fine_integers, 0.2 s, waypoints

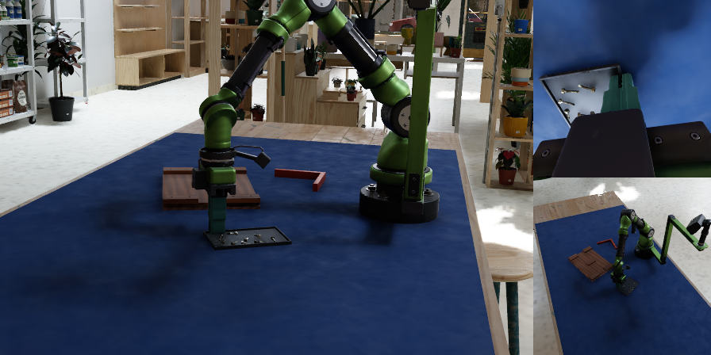R 336 256 15, 0 1 -100, 50 -87 -1, 3. Camera -34 1545 434, 20 -95 -23, -98 -21 2
33638,25586,1508,-30232,-8040,7,284

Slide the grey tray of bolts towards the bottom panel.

33659,25153,1307,-30300,-8343,-26,1682
